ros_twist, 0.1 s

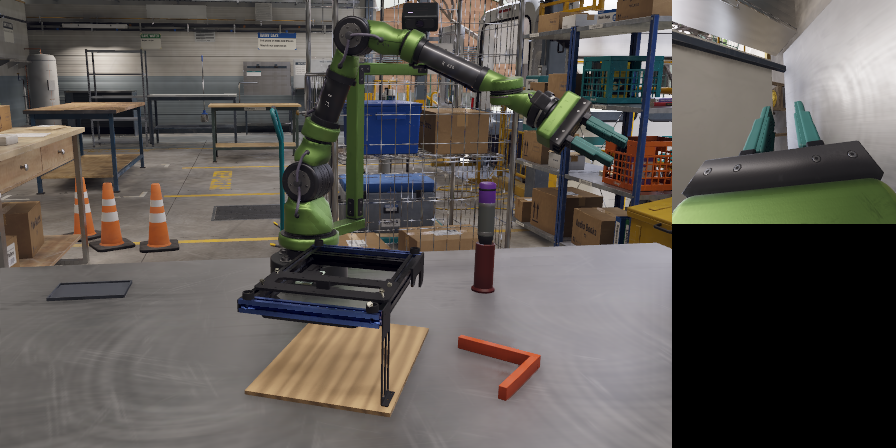R 579 118 308, 89 2 -45, -37 -51 -77, 30. Camera 859 -1052 431, -58 78 -22, 80 60 0

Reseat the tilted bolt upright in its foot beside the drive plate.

twist: {linear: {x: 0.060, y: -0.174, z: 0.017}, angular: {x: 0.06, y: 0.08, z: 0.14}}
gripper: {position: 0.030}
